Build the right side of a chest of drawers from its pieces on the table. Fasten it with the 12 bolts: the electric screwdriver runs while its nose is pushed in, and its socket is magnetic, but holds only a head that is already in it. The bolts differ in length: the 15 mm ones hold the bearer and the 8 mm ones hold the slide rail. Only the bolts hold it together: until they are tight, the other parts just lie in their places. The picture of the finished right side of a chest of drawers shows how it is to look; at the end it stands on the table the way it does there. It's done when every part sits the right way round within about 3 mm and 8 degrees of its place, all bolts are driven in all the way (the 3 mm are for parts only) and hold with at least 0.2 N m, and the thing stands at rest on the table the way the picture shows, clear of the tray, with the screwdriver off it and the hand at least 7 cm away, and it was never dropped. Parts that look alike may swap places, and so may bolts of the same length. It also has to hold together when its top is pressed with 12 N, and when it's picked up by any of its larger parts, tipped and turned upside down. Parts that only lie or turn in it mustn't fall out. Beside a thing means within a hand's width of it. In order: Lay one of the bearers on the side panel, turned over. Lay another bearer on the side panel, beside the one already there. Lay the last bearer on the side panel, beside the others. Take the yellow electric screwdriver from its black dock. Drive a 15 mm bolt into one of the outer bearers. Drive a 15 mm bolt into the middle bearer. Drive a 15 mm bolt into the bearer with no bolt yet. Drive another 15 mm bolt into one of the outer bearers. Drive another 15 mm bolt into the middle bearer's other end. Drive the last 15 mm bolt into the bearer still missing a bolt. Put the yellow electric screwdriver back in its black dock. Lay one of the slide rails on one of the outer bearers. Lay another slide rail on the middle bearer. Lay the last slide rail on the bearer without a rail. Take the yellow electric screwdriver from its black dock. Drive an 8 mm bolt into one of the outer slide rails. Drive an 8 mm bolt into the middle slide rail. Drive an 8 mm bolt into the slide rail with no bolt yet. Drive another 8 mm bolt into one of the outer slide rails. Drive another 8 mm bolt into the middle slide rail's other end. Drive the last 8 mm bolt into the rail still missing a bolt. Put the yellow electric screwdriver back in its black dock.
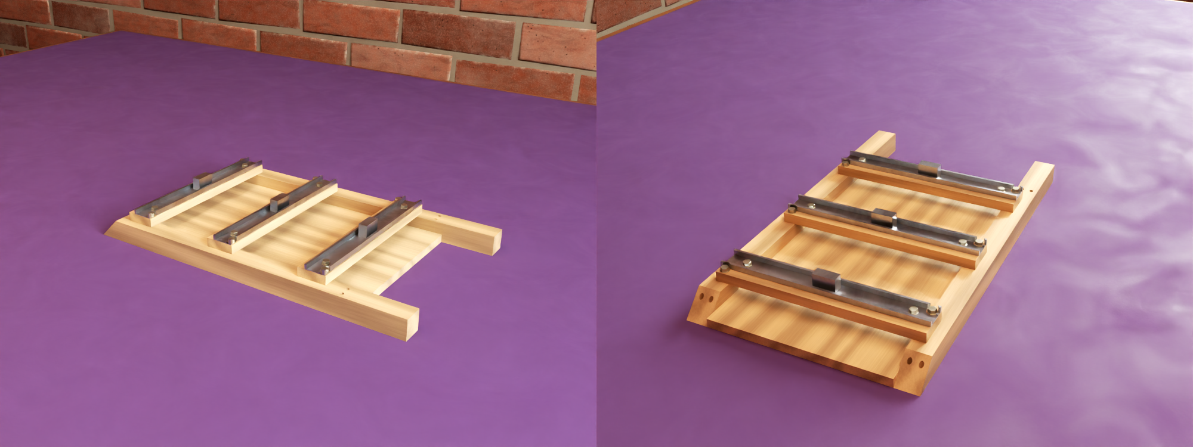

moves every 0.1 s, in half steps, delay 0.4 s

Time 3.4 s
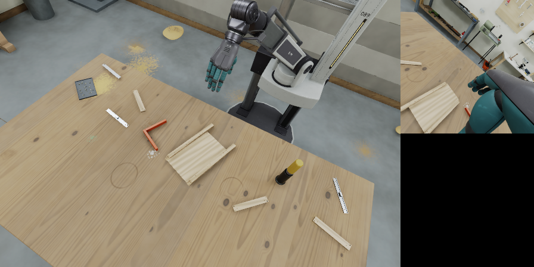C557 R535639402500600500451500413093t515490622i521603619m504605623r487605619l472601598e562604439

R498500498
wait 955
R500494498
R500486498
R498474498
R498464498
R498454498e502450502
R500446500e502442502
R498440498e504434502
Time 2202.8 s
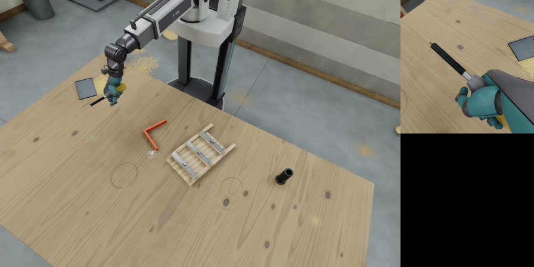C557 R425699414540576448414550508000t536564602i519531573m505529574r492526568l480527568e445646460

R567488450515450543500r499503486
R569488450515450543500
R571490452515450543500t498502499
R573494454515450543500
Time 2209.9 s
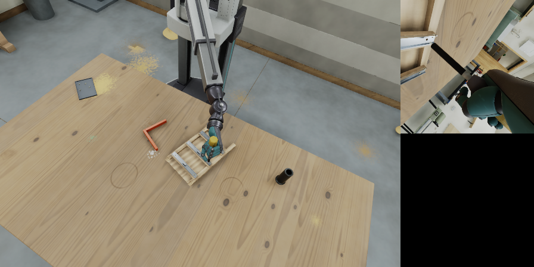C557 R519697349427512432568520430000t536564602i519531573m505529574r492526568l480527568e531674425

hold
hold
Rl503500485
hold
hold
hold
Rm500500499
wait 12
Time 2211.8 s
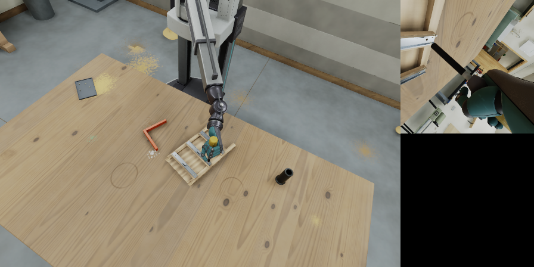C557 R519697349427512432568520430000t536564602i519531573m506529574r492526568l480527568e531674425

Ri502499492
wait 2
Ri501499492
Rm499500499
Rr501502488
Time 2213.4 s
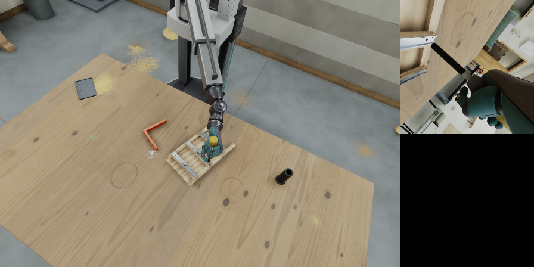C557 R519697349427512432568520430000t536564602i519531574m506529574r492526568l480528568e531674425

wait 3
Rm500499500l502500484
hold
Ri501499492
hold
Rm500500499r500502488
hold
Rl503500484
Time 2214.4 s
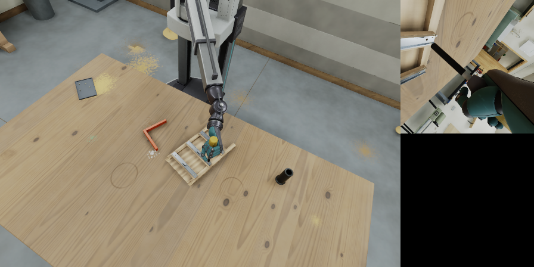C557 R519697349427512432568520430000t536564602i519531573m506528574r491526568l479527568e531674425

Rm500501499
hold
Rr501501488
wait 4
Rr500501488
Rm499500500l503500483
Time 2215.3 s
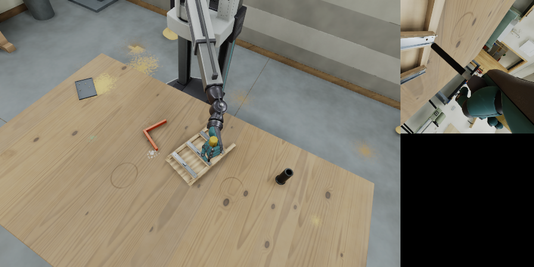C557 R519697349427512432568520430000t536564602i519531573m506529574r492526568l480528568e531674425

hold
hold
hold
Rm501500500r499501488
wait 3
Ri502499492
hold
hold
Rr500502488
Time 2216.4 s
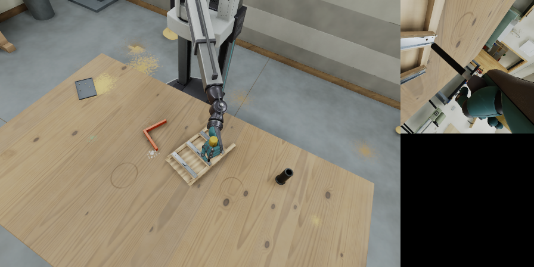C557 R519697349427512432568520430000t536564602i519531573m506529574r491526568l480527568e531674425

hold
Ri501499492
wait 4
Rm500499499
hold
Ri500499492r500502489
hold
hold
Rm500500499
hold
Rm499501499
hold
Rm500501500
hold
hold
Ri501499492l504500482
hold
hold
hold
Rl503500483
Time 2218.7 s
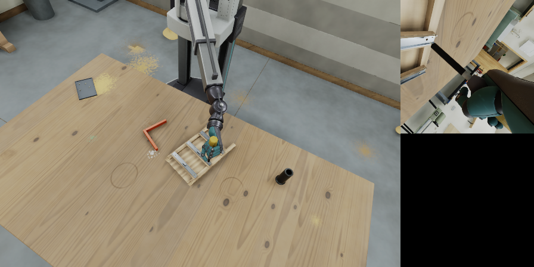C557 R519697349427512432568520430000t536564602i519531573m505529574r492526568l480527568e531674425

Rm500499500
hold
Rr501501489
Rl503500483
Rm500500499
hold
Rr500501489
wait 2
Rl502500483
hold
Ri502499493r499501489
Rm501501499l503500483
hold
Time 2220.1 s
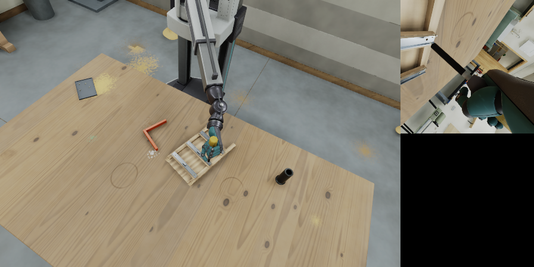C557 R519697349427512432568520430000t536564602i519531573m505529574r492526568l480527568e531674425

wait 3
Ri501500492m499500500
Rr500502489
hold
hold
Ri500499493
hold
hold
Rm500499499
Rl504500483
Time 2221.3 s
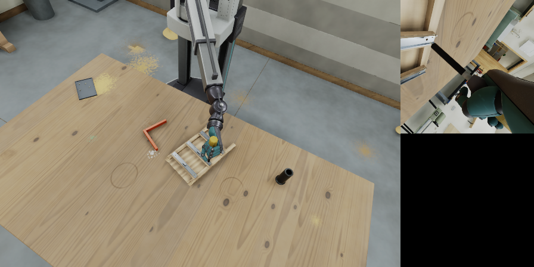C557 R519697349427512432568520430000t536564602i519532573m505529574r492526568l480527568e531674425

Rt498502499
hold
Rt497503499l503500483
hold
Rm501500500
Rt498503499r501502489
Ri501499492
hold
Rt497504498
Ri502499492
Rm500501500r500501489
hold
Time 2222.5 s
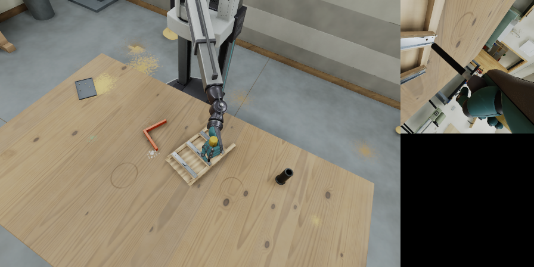C557 R519697349427512432568520430000t535565602i519532574m506529574r492526568l480527568e531674425

Rt499502499m499501500
Rt500501499r499502489
hold
Ri501498492m500500499
Rl502500483
Rm500499499
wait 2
Rl503500483
hold
Ri501499492
hold
Rm501500499
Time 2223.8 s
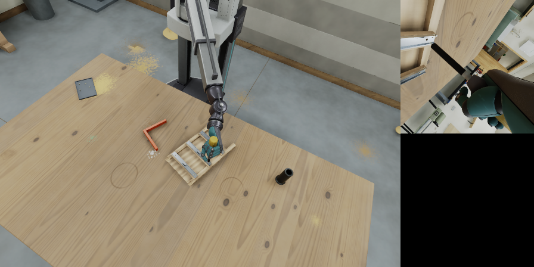C557 R519697349427512432568520430000t536564602i519531574m505529574r491526568l479527568e531674425

Rr500502490
hold
hold
Rl504500483
hold
hold
Rm499500500
Rl503500483
hold
Ri500499492
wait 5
Rm501500499r501501489
hold
Ri501499492l502500484
hold
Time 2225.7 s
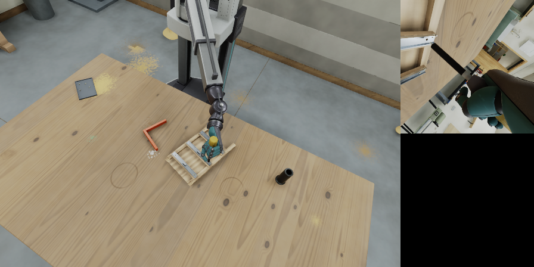C557 R519697349427512432568520430000t536564602i519531573m506529574r492526568l480527568e531674425

Rr500501489
Rl503500484
hold
hold
hold
Rr499501490
Ri501500492m499500500
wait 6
Rr500502490
Rm501499499
hold
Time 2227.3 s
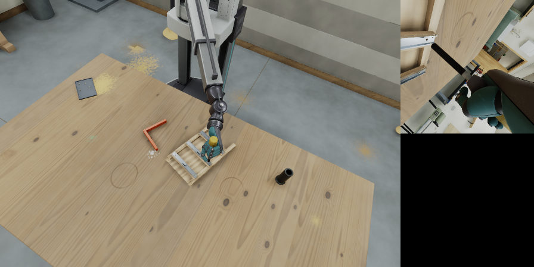C557 R519697349427512432568520430000t536564602i519532573m505529574r491526568l480527568e531674425

Ri501499493
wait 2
Rl504501483
Rm500501500
hold
Rr501501489
Rl503500484
hold
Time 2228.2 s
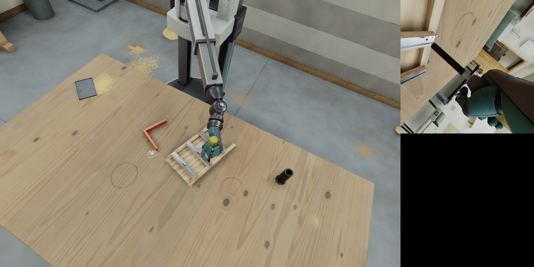C557 R519697349427512432568520430000t536564602i519532574m506528574r492526568l480528568e531674425

Rl502500484
hold
Rm499500499r500501490
hold
hold
Rr499501490
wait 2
Rm501500499
Rl503500484
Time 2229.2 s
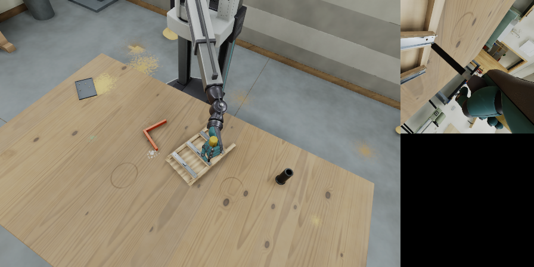C557 R519697349427512432568520430000t536564602i519532574m505529574r492526568l480527568e531674425

hold
hold
hold
Ri501498492
hold
Rr500502490
hold
Rm500499500
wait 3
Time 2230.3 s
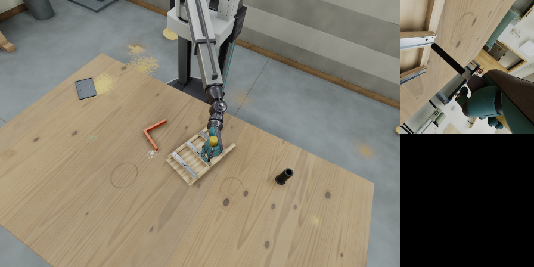C557 R519697349427512432568520430000t536564602i519531574m506529574r492526568l480527568e531674425

Rr501501489
Rm499500499
Rl504501484
Ri501499492m500501499
hold
Rm500501500r500501490
Rl503500484
Rl502500484
Rr499501489
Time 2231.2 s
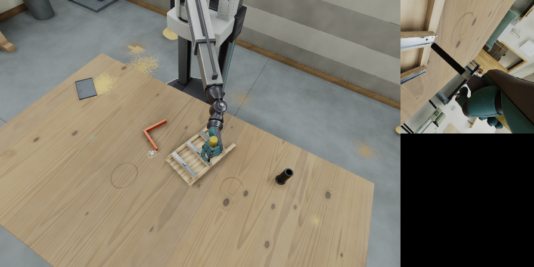C557 R519697349427512432568520430000t536564602i519531573m505529574r492526568l480528568e531674425

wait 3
Rm501500499
hold
hold
Rm500499500
hold
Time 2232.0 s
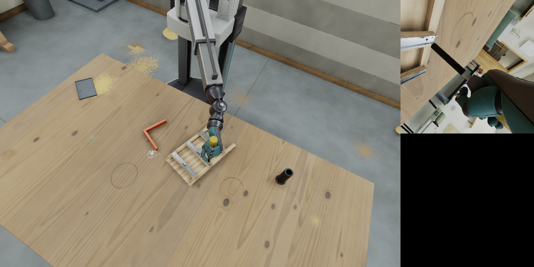C557 R519697349427512432568520430000t536564602i519531574m506529574r491526568l480527568e531674425

hold
Rr500502490
Rm500500499
hold
Ri501500493
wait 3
Rl503500484
hold
Rr501501489
Rm500501499
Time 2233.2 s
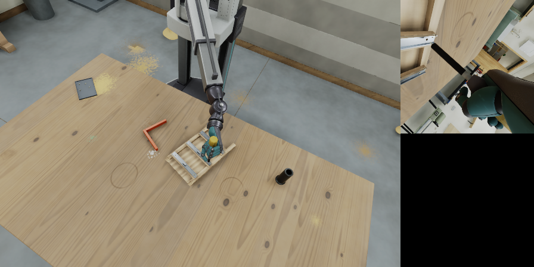C557 R519697349427512432568520430000t536564602i519532574m506529574r492526568l480527568e531674425

Ri501499492
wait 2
Rr500501490
hold
Rr499501490
Rm499500500
hold
Rm500499500
hold
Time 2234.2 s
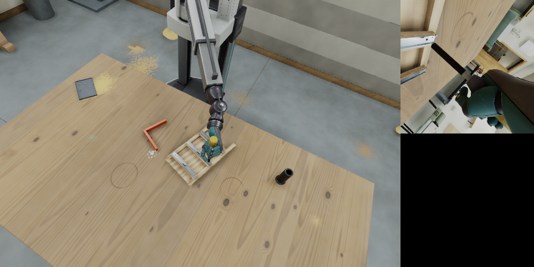C557 R519697349427512432568520430000t536564602i519532574m505529574r491526568l480527568e531674425

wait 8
Rr500502490l504501484
Rm500501499
hold
Rl503500484
Ri501498492
hold
hold
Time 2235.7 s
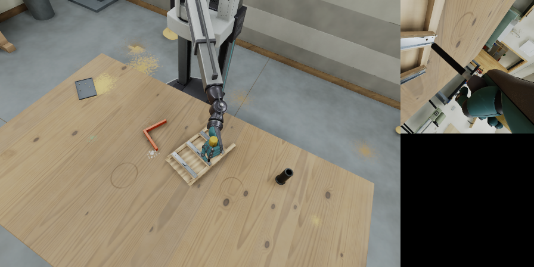C557 R519697349427512432568520430000t536564602i519532573m505529574r492526568l480528568e531674425

Rl503500484
Rm500499500
Rl502500484
hold
Rr500501489
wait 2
Ri501499492l503500484
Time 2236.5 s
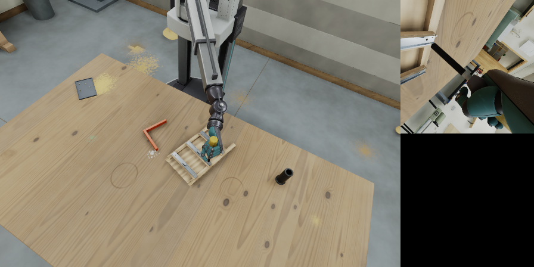C557 R519697349427512432568520430000t536564602i519531574m505529574r492526568l479527568e531674425

hold
hold
hold
Rm501501499
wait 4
Rm499500499
Rl504501484
hold
hold
Rl503500484
Rm500499500
hold
hold
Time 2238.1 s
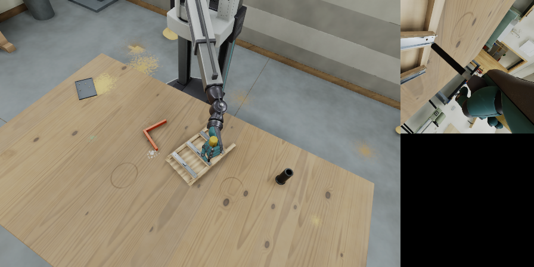C557 R519697349427512432568520430000t536564602i519531574m505529574r492526568l480528568e531674425

Rl503500484
hold
Rl502500484
Ri500500492
hold
Rr500501490
Rm501501499
Rt498502499l503500484
Ri501499493
hold
Rt497503499
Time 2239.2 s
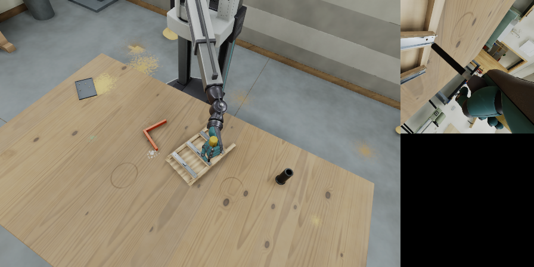C557 R519697349427512432568520430000t536564602i519532573m506529574r492526568l480527568e531674425

Rt498502499
Rm499500500
Rt499501499
hold
hold
Rl504501484
Ri502499493m500499499
hold
Rl503500484
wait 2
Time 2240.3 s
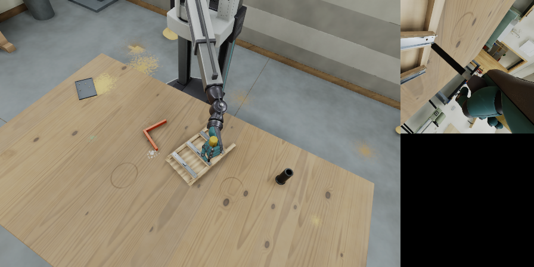C557 R519697349427512432568520430000t536564602i519531574m505528574r492526568l480528568e531674425

Rm501500500
hold
Ri501499493l502500484
hold
hold
hold
Rm500501500
Rl503500484
Ri500499492
Rm499500499
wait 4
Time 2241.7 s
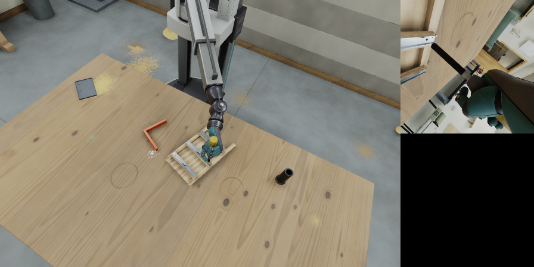C557 R519697349427512432568520430000t536564602i519531573m505529574r492526568l480527568e531674425

hold
hold
hold
Rl503501484
Ri501499493
Rm501499499
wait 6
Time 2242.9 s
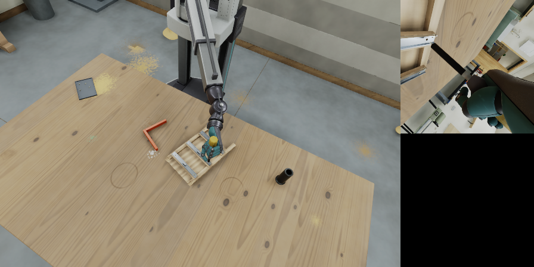C557 R519697349427512432568520430000t536564602i519531573m506528574r492526568l480528568e531674425

hold
Rm500501500l503500484
hold
hold
Rm499500500
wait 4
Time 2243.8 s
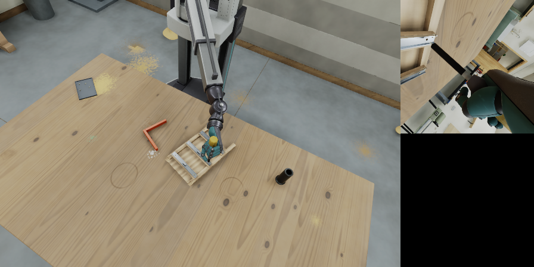C557 R519697349427512432568520430000t536564602i519531574m505529574r492526568l480527568e531674425

hold
Ri502499493
Rm501500499l502500484
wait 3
Ri501499493l503500484
hold
Rm500499499
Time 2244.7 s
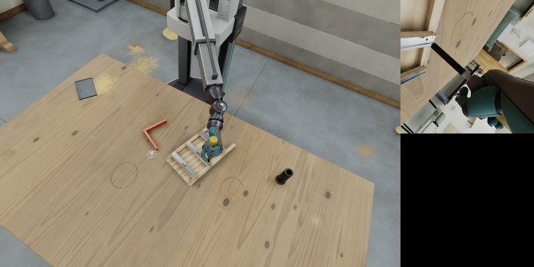C557 R519697349427512432568520430000t536564602i520531574m506529574r492526568l479527568e531674425

hold
hold
hold
Ri500499493
hold
Rm499500500
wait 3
Rm500501499
hold
hold
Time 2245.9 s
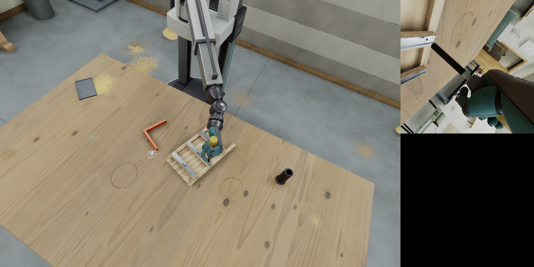C557 R519697349427512432568520430000t536564602i519531574m505529574r492526568l480527568e531674425

Rm501500500
hold
hold
hold
Rl504500484
hold
Ri501499493
hold
Rl503500484
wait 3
Rr499501490
hold
Rm499499499l502500484
hold
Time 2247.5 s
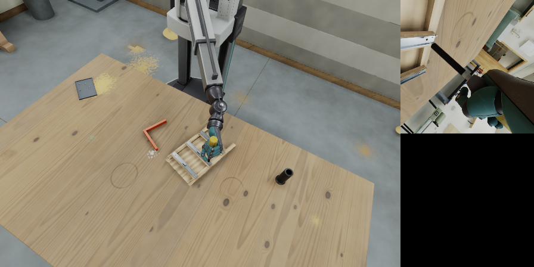C557 R519697349427512432568520430000t536564602i519531574m506529574r492526568l480528568e531674425

hold
hold
Rr500502490
Rm501500500l503500484
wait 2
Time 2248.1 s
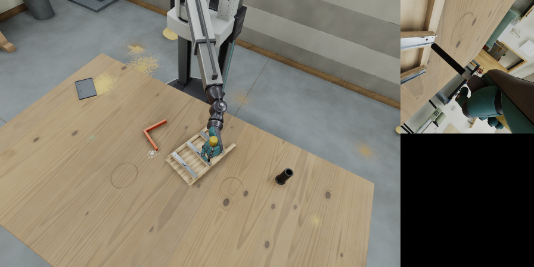C557 R519697349427512432568520430000t536564602i519531574m505528574r491526568l479527568e531674425

Rr500501490
Ri502499492
Rm500501500
hold
R498500502
R498502502
R496502502i501499492m500500499r501502490l503500483
R496502500
R496504500
R498504500
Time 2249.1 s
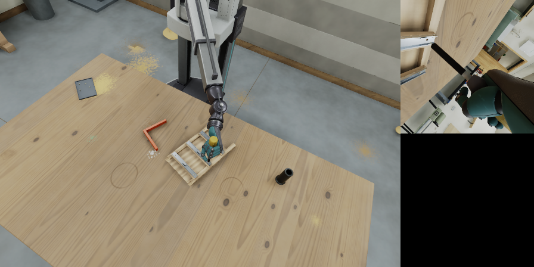C557 R519697349427512432568520430000t536564602i519531574m506529574r491526568l480527568e531675425

R498502500
R500500500r500501490
Ri500499492
Rr499501490l504500483
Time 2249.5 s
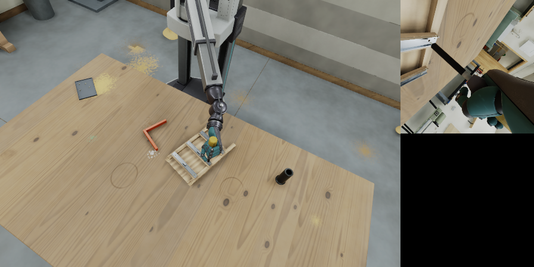C557 R518698349427512432568520430000t536564602i519531574m506529574r492526568l480527568e531676425

hold
Rm499499499
Rl503500483
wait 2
Rl503500484
Rm501500500
hold
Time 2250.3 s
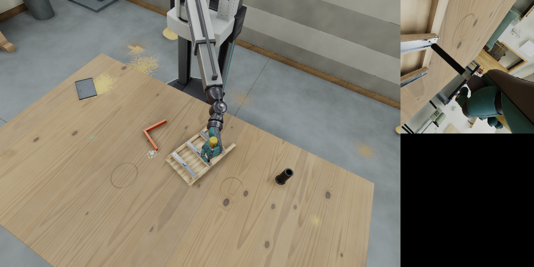C557 R519698349427512432568520430000t536564602i519531574m506529574r492526568l480527568e531676425

Ri501499493
hold
hold
hold
Rr500501489
Rm500501500
Rl502500484
hold
hold
Rm500500499l503500484
hold
hold
hold
hold
Rr501501490
Ri502499493m500499499
hold
hold
hold
Rr500501490
Ri501499493
hold
Rr499501490l503500483
hold
hold
Ri500499493
hold
Rm500501500
hold
hold
hold
hold
hold
Rr500502490
hold
Rm499499500
hold
hold
hold
Ri501499493m501500499
Rr501501489
hold
hold
hold
Rr500501490l504501484
hold
hold
hold
Rr499501490l503500484
hold
Rm500501499l502500484
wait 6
Rm500499500
Rr500501490
hold
hold
Ri502499493
Rr501502490
hold
hold
hold
Ri501499492r500501490
hold
Rm500501499
Rr499501490
hold
Ri500499492l503500483
hold
hold
hold
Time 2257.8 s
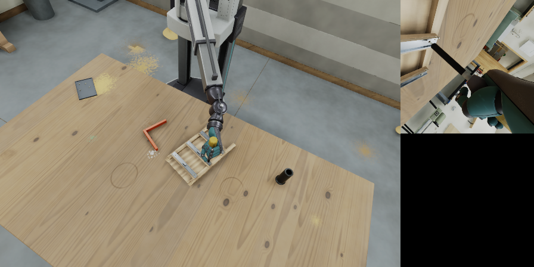C557 R519698349427512432568520430000t536564602i519531574m506529574r492526568l480527567e531676425

Rm500499500
hold
hold
hold
hold
Rr500501490
hold
Ri501499493
hold
hold
hold
Rm500501499
Rr501501490
hold
hold
hold
hold
Rr500501490
Rm500499500
hold
hold
Rr499501490
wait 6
Rm500501499
hold
Rr500501490
hold
Rl503500484
hold
hold
Rm500499500
Rr501502490
Ri502499493
hold
hold
Rm500500499r500501490
hold
Ri501499493
Rr499501490
hold
hold
Ri500499492
hold
hold
hold
hold
hold
Rm500501500
R498500502
R498502502r500501490
R498504500
R498504498m500500499
hold
R496502500
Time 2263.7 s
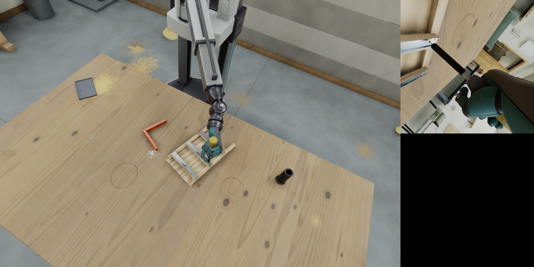C557 R519698350427512432568520430000t536564602i519531573m505529574r491526568l480527568e531676426

R498502502i501499493
R498502500m500499499
R498498500r501501490
hold
